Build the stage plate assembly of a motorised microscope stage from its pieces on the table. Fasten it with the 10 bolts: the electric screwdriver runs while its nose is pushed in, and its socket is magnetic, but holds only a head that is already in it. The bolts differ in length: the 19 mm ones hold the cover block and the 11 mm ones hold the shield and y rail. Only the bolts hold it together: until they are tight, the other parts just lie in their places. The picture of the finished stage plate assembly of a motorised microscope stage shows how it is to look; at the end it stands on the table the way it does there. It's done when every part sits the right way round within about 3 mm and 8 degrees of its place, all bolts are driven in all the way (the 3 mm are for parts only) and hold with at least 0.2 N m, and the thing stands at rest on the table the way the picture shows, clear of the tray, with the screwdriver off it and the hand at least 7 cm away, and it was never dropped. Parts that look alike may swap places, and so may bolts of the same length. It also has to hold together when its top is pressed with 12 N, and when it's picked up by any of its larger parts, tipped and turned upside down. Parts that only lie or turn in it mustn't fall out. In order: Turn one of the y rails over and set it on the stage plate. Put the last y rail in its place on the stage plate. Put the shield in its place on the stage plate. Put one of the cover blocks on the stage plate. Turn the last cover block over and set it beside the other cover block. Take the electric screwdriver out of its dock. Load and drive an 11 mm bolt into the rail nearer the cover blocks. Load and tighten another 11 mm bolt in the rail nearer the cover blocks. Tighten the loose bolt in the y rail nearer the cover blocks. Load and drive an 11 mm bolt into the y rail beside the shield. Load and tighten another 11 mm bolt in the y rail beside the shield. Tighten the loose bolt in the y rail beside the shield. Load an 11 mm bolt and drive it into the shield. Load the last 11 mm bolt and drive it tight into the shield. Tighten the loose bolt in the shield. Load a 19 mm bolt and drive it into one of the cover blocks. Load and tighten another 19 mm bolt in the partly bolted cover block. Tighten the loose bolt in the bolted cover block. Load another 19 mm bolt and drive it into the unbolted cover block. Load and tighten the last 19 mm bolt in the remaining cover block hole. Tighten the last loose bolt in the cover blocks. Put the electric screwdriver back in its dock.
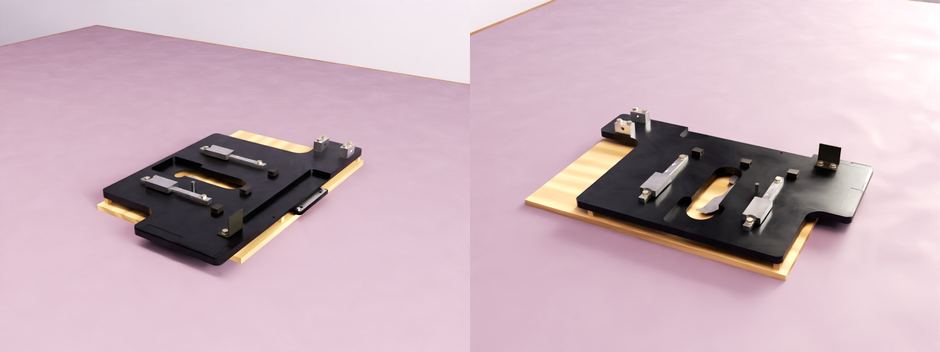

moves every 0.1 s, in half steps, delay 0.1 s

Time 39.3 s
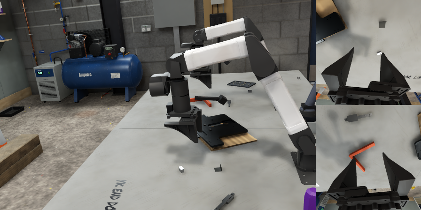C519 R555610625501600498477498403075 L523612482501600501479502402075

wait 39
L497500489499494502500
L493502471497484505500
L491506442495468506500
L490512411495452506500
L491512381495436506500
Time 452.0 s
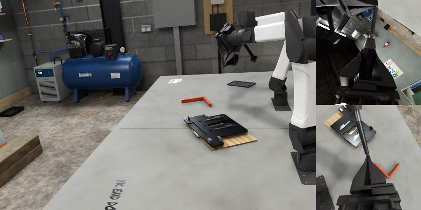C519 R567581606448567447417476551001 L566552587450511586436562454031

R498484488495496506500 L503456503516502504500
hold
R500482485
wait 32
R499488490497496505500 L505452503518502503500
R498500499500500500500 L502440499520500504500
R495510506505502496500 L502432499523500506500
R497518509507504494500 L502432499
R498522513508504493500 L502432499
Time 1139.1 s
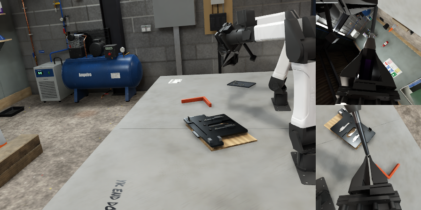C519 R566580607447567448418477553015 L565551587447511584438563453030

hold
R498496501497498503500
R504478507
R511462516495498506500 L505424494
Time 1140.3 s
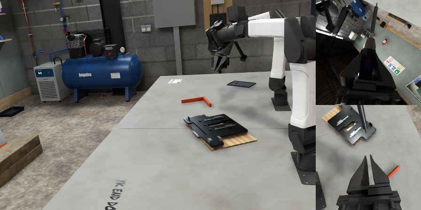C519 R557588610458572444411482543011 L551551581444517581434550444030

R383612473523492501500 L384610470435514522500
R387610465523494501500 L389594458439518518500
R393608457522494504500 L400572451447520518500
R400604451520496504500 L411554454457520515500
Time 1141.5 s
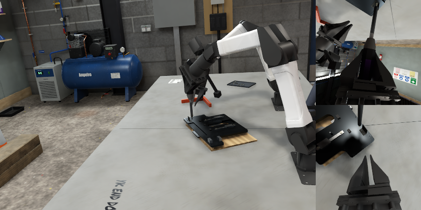C519 R528620586465579451407476528011 L524593566449558564426508433030

R490536488
hold
hold
hold
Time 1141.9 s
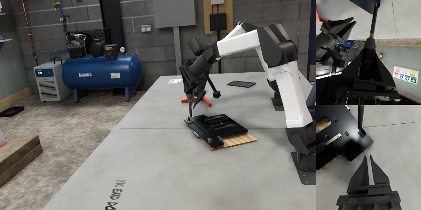C519 R526622585464579451408475529011 L524593567449556565425508434030

R502526499
hold
hold
hold
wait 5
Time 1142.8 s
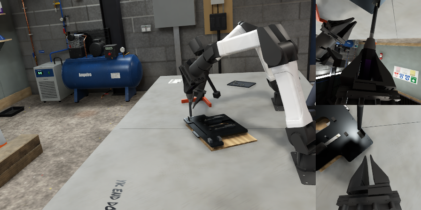C519 R526622585463579452408475529011 L523593567449556565425508434030

hold
hold
hold
hold
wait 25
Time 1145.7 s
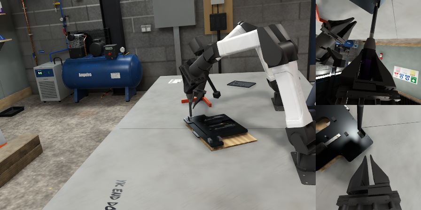C519 R526622585463579452408475529011 L524593567449556565425508434030

hold
hold
hold
hold
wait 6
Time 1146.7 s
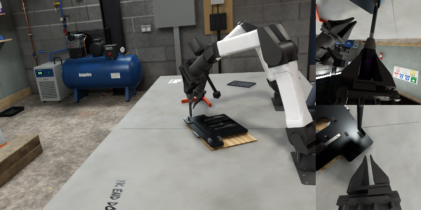C519 R526622585463579452408475529011 L524593567449556565425508434030

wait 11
L494434514
L489446520518502511500
L485460525517498509500
L483462528515498508500
L484462530
L482464530
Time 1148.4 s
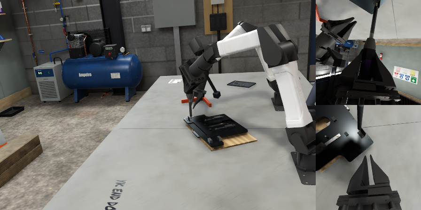C519 R526622585463579452408475529011 L524593567449557565425508434030

L482464530515498508500
L480464531
L480460529517498507500
L480456529
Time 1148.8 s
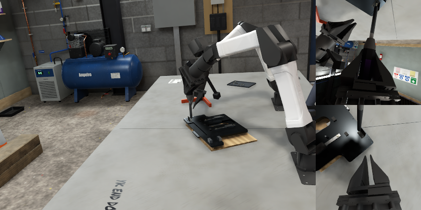C519 R526622585463579452408475529011 L524595568449558564426508434030

hold
hold
hold
hold
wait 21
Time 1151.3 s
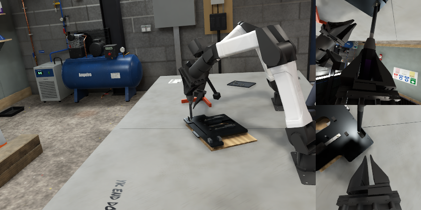C519 R526622585463579452408475529011 L524595568449558564426509433030

hold
hold
hold
hold
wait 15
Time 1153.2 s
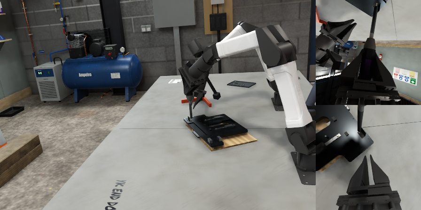C519 R526622585463580452408475529011 L523595568449558564426509433030

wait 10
L481452529
L480452529516500510500
L480454529514500512500
L478454530514502512500
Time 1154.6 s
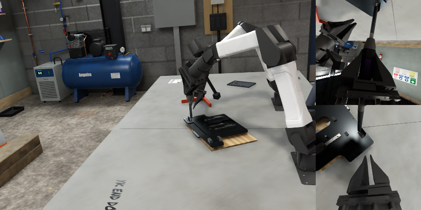C519 R526622585464580452408475529011 L523595568449558564426509433030

hold
L479456527
hold
hold
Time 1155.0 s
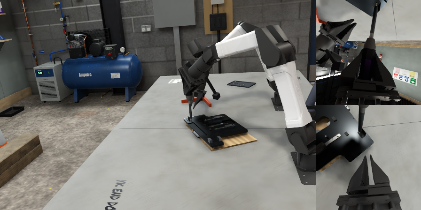C519 R526622585464580452408475529011 L523595568449558564426509433030

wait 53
L484466524512500511500
L486476523511500507500
L485480521
L485482521
L485482521509500508500
hold
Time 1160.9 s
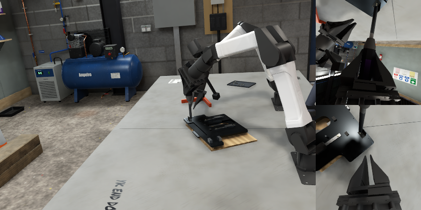C519 R526623584464580452408476529011 L523596568449558564426509433030

hold
L485478521511500507500
hold
hold
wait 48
